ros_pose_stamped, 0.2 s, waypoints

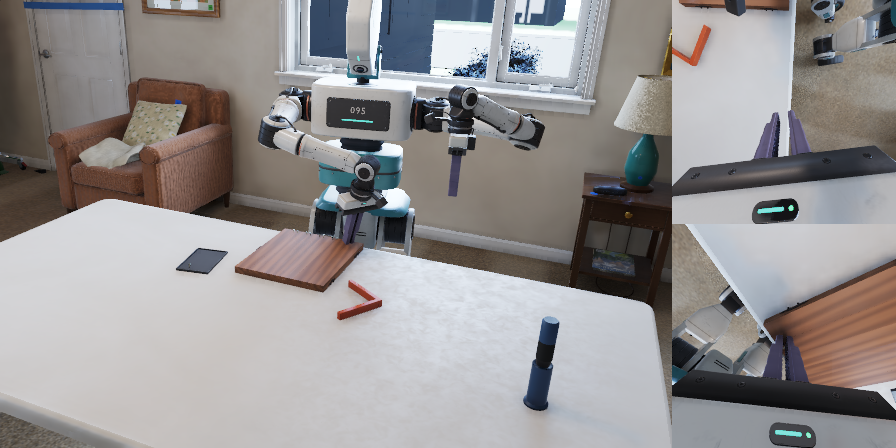R 350 25 35, -21 -22 -95, 70 -71 0, 6. L 389 321 234, 0 0 -100, -100 0 0, 16. Base. Camera 2025 326 767, -91 -19 -37, -21 98 3
right_pose: {position: {x: 0.3500, y: 0.0246, z: 0.0350}, orientation: {x: 0.914, y: 0.376, z: -0.142, w: 0.059}}
right_gripper: {position: 0.0060}
left_pose: {position: {x: 0.3889, y: 0.3209, z: 0.2344}, orientation: {x: 0.707, y: -0.707, z: 0.002, w: 0.000}}
left_gripper: {position: 0.0160}
base: {forward: 0.0000, left: 0.0000, turn_left: 0.000}

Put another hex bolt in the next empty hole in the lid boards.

right_pose: {position: {x: 0.3499, y: 0.0236, z: 0.0300}, orientation: {x: 0.914, y: 0.375, z: -0.142, w: 0.058}}
right_gripper: {position: 0.0000}
left_pose: {position: {x: 0.3897, y: 0.3205, z: 0.2347}, orientation: {x: 0.707, y: -0.707, z: 0.002, w: 0.000}}
base: {forward: 0.0000, left: -0.0001, turn_left: 0.000}
